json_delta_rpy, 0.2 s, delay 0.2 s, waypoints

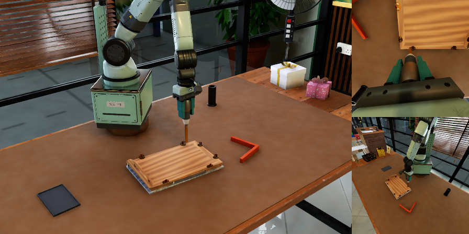R 295 -168 168, 0 0 -100, -66 -75 0, 37. Camera 485 -1601 875, -14 88 -45, 99 15 -2

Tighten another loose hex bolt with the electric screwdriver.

{"arm": {"position": {"x": -4.6, "y": -2.1, "z": -0.1}, "grip": 0.29}}
